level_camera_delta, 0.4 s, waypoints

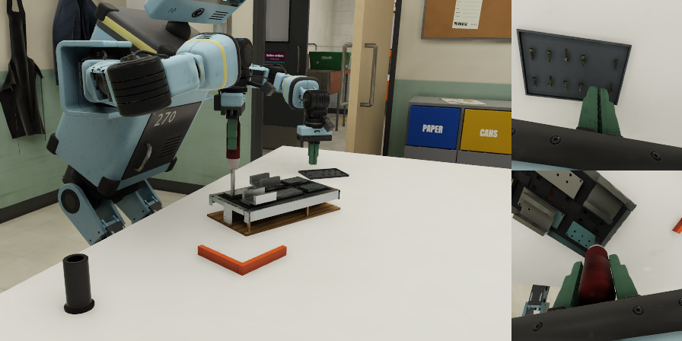R -50 223 1112, 0 100 0, -6 0 -100, 34. L 204 374 1576, 0 100 0, -97 0 -24, 2. Base. Camera 422, 0 25 97, 100 -2 0

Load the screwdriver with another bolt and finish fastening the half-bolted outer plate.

R500503499500500500467 L500500500500438500498 B500500500
